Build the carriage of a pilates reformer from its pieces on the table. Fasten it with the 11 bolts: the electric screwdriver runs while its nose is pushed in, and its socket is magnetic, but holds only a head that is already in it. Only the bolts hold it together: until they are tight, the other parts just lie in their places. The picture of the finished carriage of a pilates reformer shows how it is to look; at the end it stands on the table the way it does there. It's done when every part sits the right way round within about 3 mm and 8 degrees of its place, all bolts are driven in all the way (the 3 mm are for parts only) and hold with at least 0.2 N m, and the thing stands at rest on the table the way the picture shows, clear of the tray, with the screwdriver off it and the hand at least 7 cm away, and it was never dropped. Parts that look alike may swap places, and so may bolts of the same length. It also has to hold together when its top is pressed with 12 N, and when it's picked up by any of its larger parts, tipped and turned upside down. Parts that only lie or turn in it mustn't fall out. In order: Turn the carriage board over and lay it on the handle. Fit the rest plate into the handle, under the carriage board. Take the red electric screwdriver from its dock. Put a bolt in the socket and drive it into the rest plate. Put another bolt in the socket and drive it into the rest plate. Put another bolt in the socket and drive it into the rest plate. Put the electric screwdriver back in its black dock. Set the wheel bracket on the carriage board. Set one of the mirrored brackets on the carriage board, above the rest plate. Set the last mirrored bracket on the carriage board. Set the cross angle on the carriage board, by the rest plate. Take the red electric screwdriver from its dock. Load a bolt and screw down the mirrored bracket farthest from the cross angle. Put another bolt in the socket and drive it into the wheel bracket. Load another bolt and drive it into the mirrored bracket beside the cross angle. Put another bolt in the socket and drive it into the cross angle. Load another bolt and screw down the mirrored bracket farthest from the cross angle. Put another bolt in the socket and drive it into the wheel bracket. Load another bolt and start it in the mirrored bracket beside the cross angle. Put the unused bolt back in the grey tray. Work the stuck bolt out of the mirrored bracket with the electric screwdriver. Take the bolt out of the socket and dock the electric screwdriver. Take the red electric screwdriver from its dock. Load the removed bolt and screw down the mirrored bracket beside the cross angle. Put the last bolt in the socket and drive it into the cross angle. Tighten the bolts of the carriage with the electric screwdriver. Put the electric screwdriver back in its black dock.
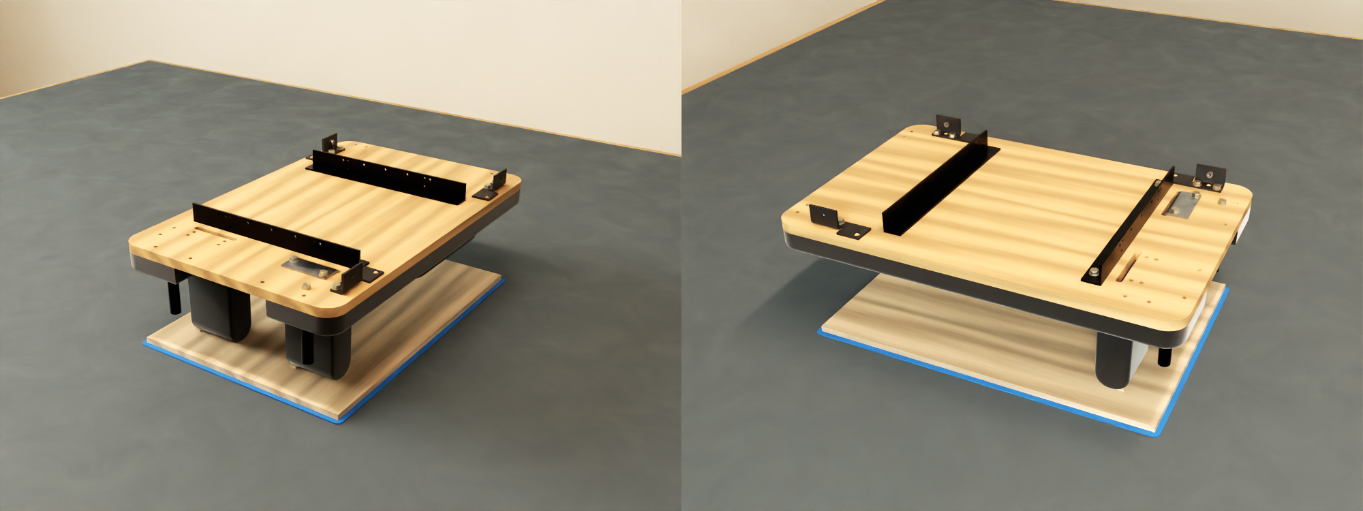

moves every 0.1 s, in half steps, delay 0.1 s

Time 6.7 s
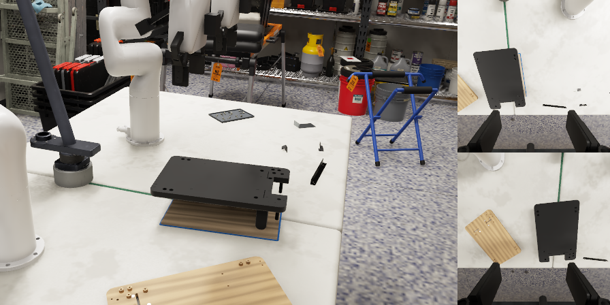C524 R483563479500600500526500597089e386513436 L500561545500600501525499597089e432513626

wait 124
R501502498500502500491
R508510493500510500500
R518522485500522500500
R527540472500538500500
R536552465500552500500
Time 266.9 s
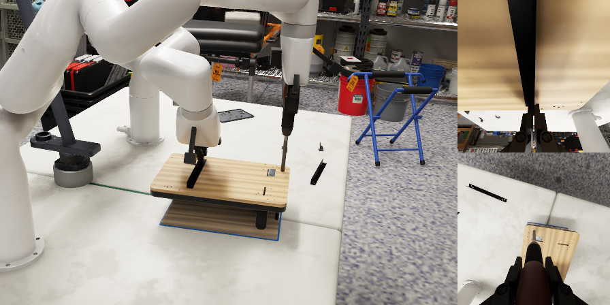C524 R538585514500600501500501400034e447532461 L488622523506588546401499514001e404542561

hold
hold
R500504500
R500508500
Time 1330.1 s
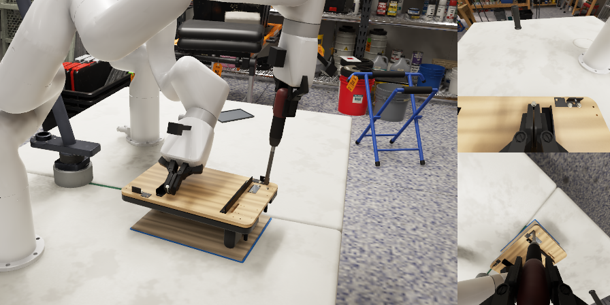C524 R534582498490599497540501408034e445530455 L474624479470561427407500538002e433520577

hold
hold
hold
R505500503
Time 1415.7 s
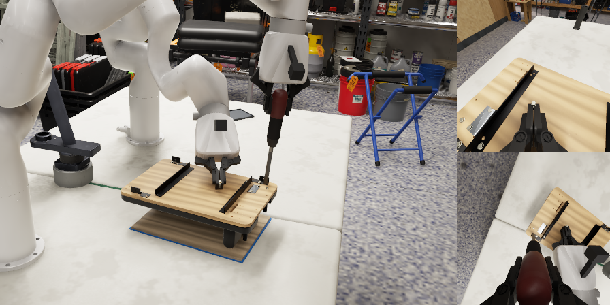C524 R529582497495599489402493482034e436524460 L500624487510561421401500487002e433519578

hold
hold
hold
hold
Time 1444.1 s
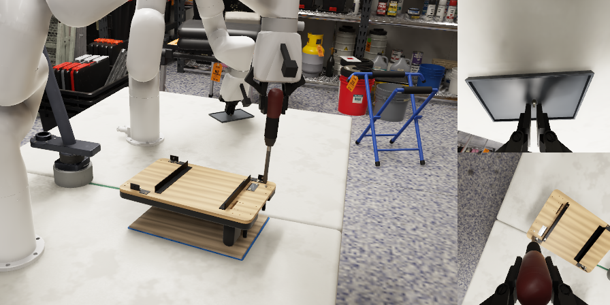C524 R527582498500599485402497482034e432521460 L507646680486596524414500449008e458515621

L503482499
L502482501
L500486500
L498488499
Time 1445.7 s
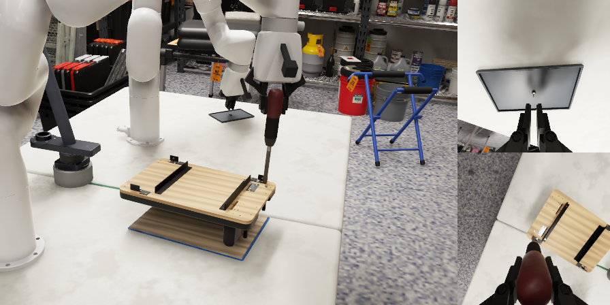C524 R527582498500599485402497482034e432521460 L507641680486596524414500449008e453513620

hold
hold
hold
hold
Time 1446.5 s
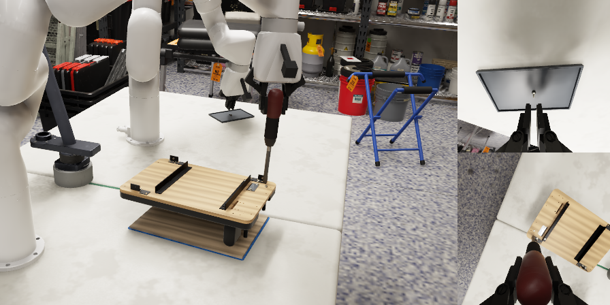C524 R527582498500599485402497482034e432521460 L507641680486596524414500449008e453513620

hold
hold
hold
hold
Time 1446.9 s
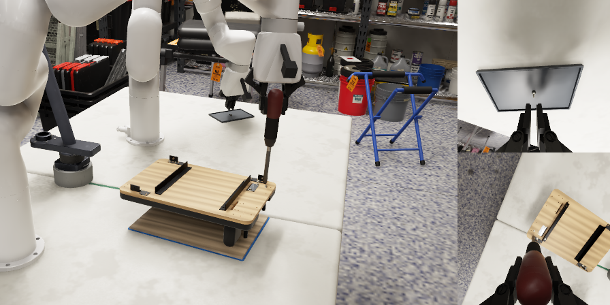C524 R527582498500599485402497482034e432521460 L507641680486596524414500449008e453513620

R498504499
R500502500
hold
hold
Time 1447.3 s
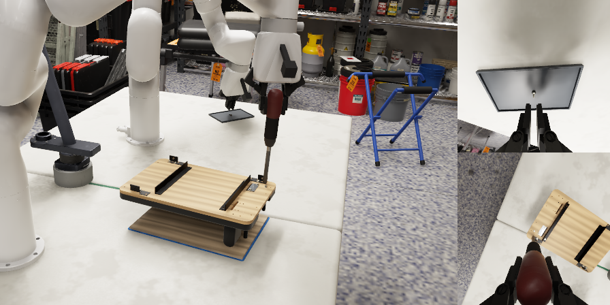C524 R527582498500599485402497482033e432521460 L507641680486596524414500449008e453513620

hold
hold
hold
hold
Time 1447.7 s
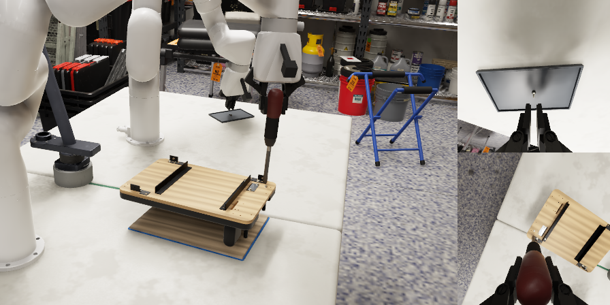C524 R527582498500599485402497482034e432521460 L507641680486596524414500449008e453513620

R498506499
R500502500
hold
hold
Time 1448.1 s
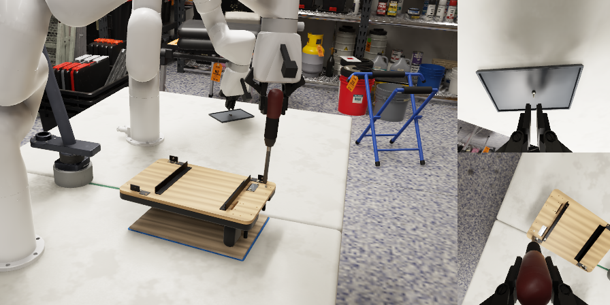C524 R527582498499599485402497482034e432522460 L507641680486596524414500449008e453513620

hold
R500502500
hold
hold
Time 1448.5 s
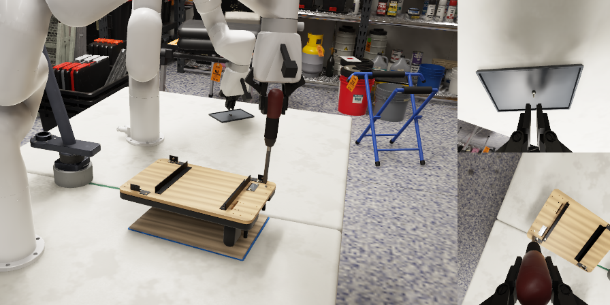C524 R527582498500599485402498482034e431521460 L507641680486596524414500449008e453513620

hold
hold
hold
hold
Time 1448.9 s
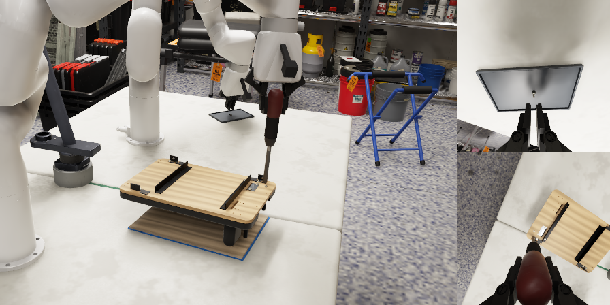C524 R527582498500599485402497482034e432521460 L507641680486596524414500449008e453513620

hold
hold
hold
hold
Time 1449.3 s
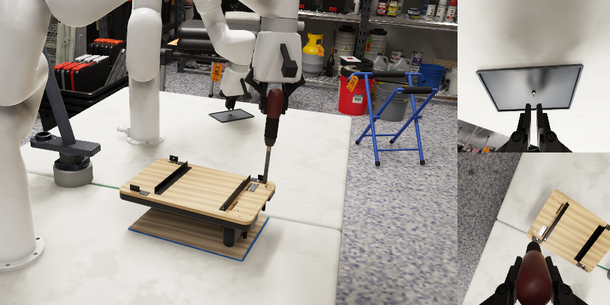C524 R527582498500599485402497482034e432521460 L507641680486596524414500449008e453513620

hold
hold
hold
hold
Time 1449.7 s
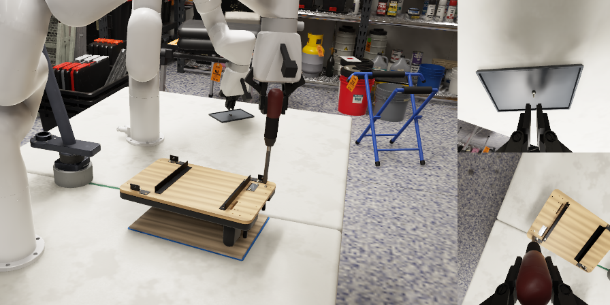C524 R527582498500599485402497482034e432521460 L507641680486596524414500449008e453513620

hold
hold
hold
hold
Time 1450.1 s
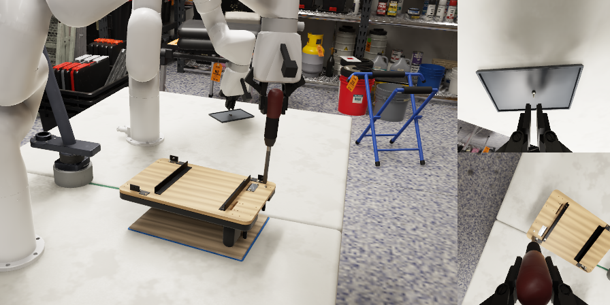C524 R527582498500599485402497482034e432521460 L507641680486596524414500449008e453513620

hold
hold
hold
hold
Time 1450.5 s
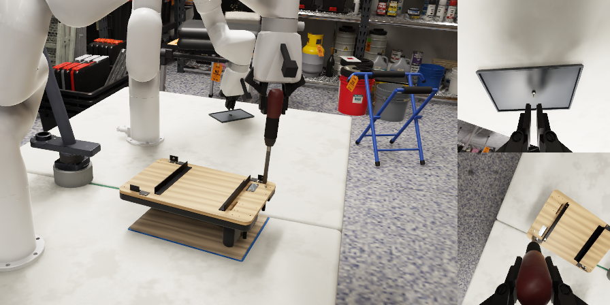C524 R527582498500599485402497482034e432521460 L507641680486596524414500449008e453513620

hold
hold
hold
hold
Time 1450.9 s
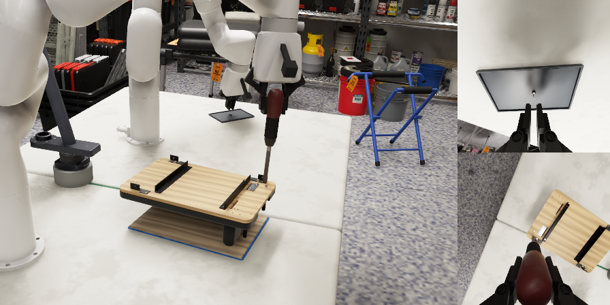C524 R527582498500599485402497482034e432521460 L507641680486596524414500449008e453513620

hold
hold
hold
hold
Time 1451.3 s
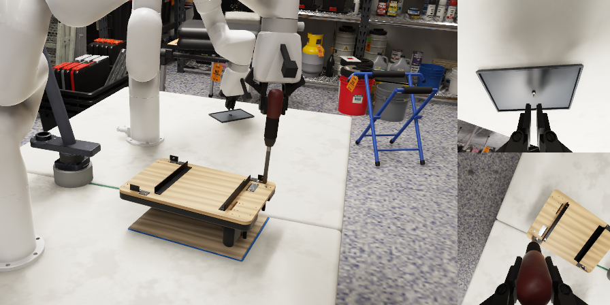C524 R527582498500599485402497482034e432521460 L507641680486596524414500449008e453513620

hold
hold
hold
hold
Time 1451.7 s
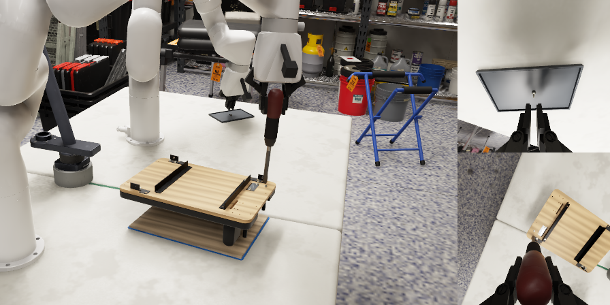C524 R527582498500599485402497482034e432521460 L507641680486596524414500449008e453513620

hold
hold
hold
hold
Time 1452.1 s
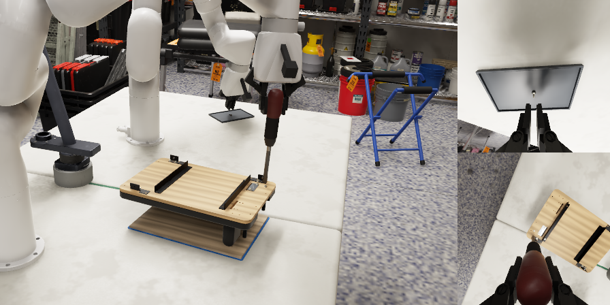C524 R527582498500599486402497482034e432521460 L507641680486596524414500449008e453513620

hold
hold
hold
hold
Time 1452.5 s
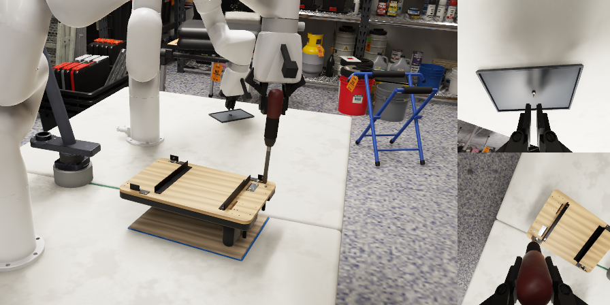C524 R527582498499599486402497482034e432521460 L507641680486596524414500449008e453513620

hold
hold
hold
hold
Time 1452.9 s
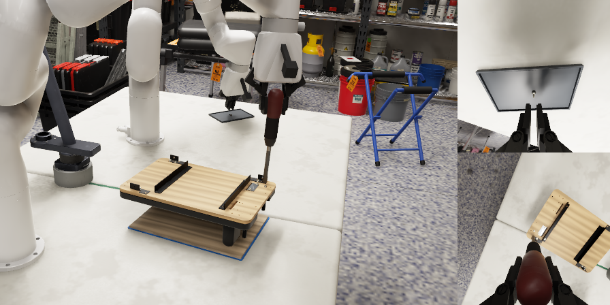C524 R527582498499599486402497482034e432521460 L507641680486596524414500449008e453513620

hold
hold
hold
hold
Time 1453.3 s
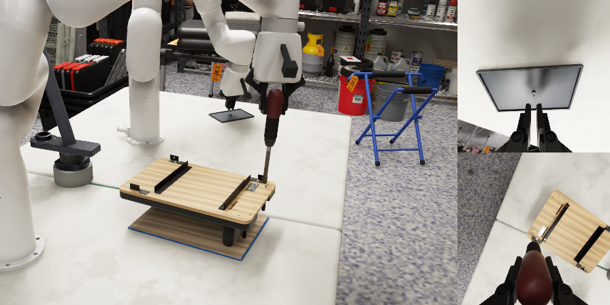C524 R527582498499599485402497482034e432521460 L507641680486596524414500449008e453513620

hold
hold
hold
hold
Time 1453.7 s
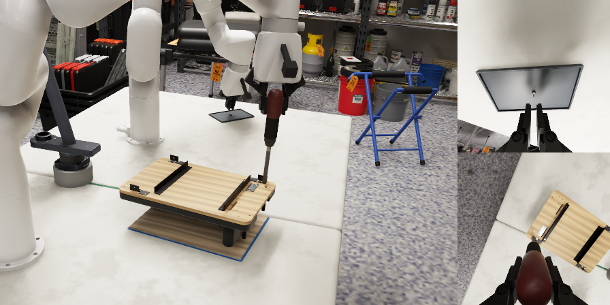C524 R527582498499599485402497482034e432521460 L507641680486596524414500449008e453513620

hold
hold
hold
hold
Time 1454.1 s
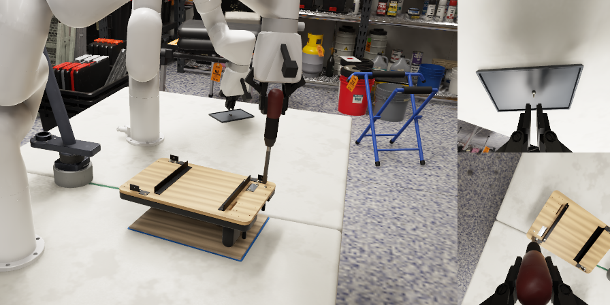C524 R527582498499599485402497482034e432521460 L507641680486596524414500449008e453513620

hold
hold
hold
hold
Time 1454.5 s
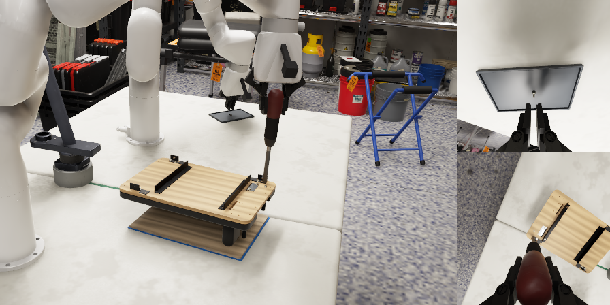C524 R527582498499599485402497482034e432521460 L507641680486596524414500449008e453513620

hold
hold
hold
hold
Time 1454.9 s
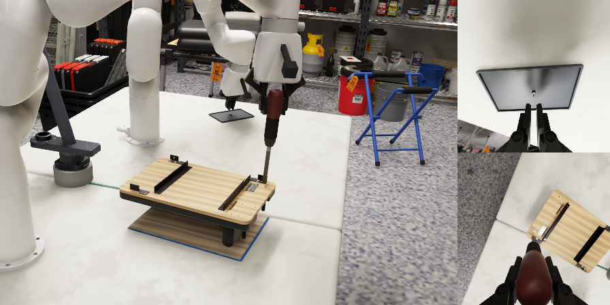C524 R527582498499599485402497482034e432521460 L507641680486596524414500449008e453513620

hold
hold
hold
hold
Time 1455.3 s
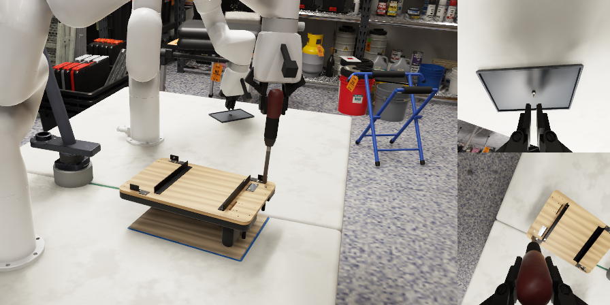C524 R527582498499599485402497482034e432521460 L507641680486596524414500449008e453513620

hold
hold
hold
R499502502
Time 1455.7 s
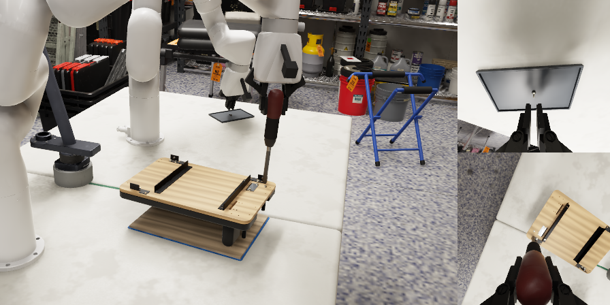C524 R527582498499599485402497482034e432521460 L507641680486596524414500449008e453513620

R499502502
hold
hold
hold
